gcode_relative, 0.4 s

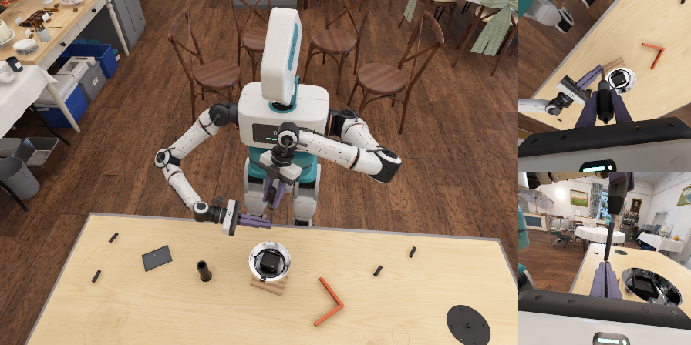R 394 -11 968, 0 99 -14, 100 0 0, 2. L 399 -1 1133, 27 -16 -95, 50 87 0, 30. Base. Camera 1000 79 2026, -62 -12 -77, -15 99 -3

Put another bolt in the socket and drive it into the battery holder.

T1 G91 G1 X0.2 Y0.3 Z-1.6 A2.6 B0.1 C-0.3 S4.5
T2 G91 G1 X0.1 Y-0.4 Z-3.0 A0.0 B0.0 C0.0 S0.0
